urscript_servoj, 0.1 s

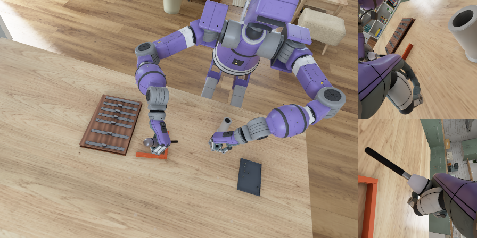R joints 96 52 -54 91 59 -51 -37, 690 -263 106, 56 -32 -76, 51 86 1, 0, tips 36 64 102, 20 37 69, 5 36 69, -9 32 63. L joints 128 29 -104 90 108 -42 -51, 564 -12 51, 27 0 -96, 13 99 3, 0, tips 18 -39 106, 20 -52 108, 6 -45 63, -10 -43 56. Torso joints 293. Base. Camera 1077 -156 902, -59 -5 -81, -26 96 13
servoj([1.6705, 0.9000, -0.9441, 1.5923, 1.0217, -0.8849, -0.6470]) # right
rq_move(255) # right
set_thumb([0.036, 0.064, 0.102]) # right
set_index([0.020, 0.037, 0.069]) # right
set_middle([0.005, 0.036, 0.069]) # right
set_ring([-0.009, 0.032, 0.063]) # right
servoj([2.2310, 0.5095, -1.8177, 1.5771, 1.8813, -0.7257, -0.8830]) # left
rq_move(255) # left
set_thumb([0.018, -0.039, 0.106]) # left
set_index([0.020, -0.052, 0.108]) # left
set_middle([0.006, -0.045, 0.063]) # left
set_ring([-0.010, -0.043, 0.056]) # left
set_torso([0.293])
set_base([0.000, 0.000, 0.0000])

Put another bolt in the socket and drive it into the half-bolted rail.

servoj([1.7250, 0.7522, -0.9590, 1.4052, 1.1918, -0.9227, -0.8062]) # right
set_thumb([0.035, 0.066, 0.101]) # right
set_index([0.021, 0.046, 0.056]) # right
set_middle([0.006, 0.043, 0.059]) # right
set_ring([-0.011, 0.042, 0.056]) # right
servoj([2.1352, 0.4495, -1.7483, 1.4990, 1.9336, -0.7360, -1.1393]) # left
set_thumb([0.018, -0.044, 0.104]) # left
set_index([0.020, -0.047, 0.105]) # left
set_ring([-0.010, -0.042, 0.056]) # left
set_torso([0.292])
set_base([0.000, 0.000, 0.0001])
